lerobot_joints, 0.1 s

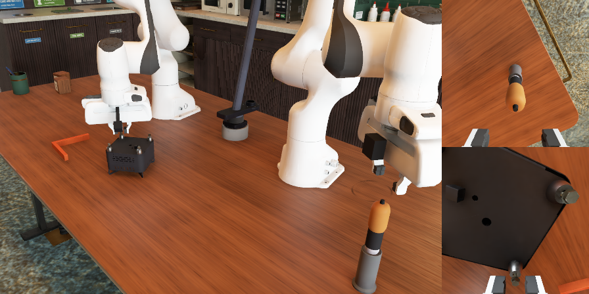R joints 2 13 34 141 -17 37 -189, 423 -89 873, -7 -12 -99, 86 -51 0, 20. L joints -5 -14 -48 141 -14 49 -75, 332 728 1018, 0 0 -100, 53 85 0, 54. Camera 975 980 1368, -61 -66 -43, -74 67 1
{"right_j1.pos": 2.1, "right_j2.pos": 12.9, "right_j3.pos": 33.8, "right_j4.pos": 141.0, "right_j5.pos": -17.3, "right_j6.pos": 36.7, "right_j7.pos": -188.8, "right_grip.pos": 24, "left_j1.pos": -5.1, "left_j2.pos": -14.4, "left_j3.pos": -48.1, "left_j4.pos": 141.2, "left_j5.pos": -14.0, "left_j6.pos": 49.0, "left_j7.pos": -75.2, "left_grip.pos": 67}

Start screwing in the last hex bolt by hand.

{"right_j1.pos": 2.2, "right_j2.pos": 13.2, "right_j3.pos": 33.6, "right_j4.pos": 141.1, "right_j5.pos": -17.6, "right_j6.pos": 36.3, "right_j7.pos": -188.6, "right_grip.pos": 24, "left_j1.pos": -5.1, "left_j2.pos": -14.4, "left_j3.pos": -48.1, "left_j4.pos": 141.2, "left_j5.pos": -14.0, "left_j6.pos": 49.1, "left_j7.pos": -75.2, "left_grip.pos": 67}
